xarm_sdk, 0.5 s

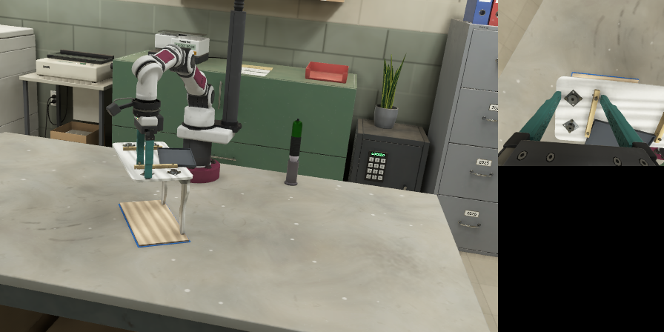R 543 10 205, 0 0 -100, -83 -56 0, 77. Camera 1778 473 669, -94 -15 -32, -19 98 9
arm.set_servo_cartesian([543.1, 9.9, 204.5, 179.7, -0.2, -55.8])
arm.set_gripper_position(820)

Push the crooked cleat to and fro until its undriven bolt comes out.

arm.set_servo_cartesian([543.2, 10.1, 219.0, 179.6, -0.2, -55.4])
arm.set_gripper_position(811)
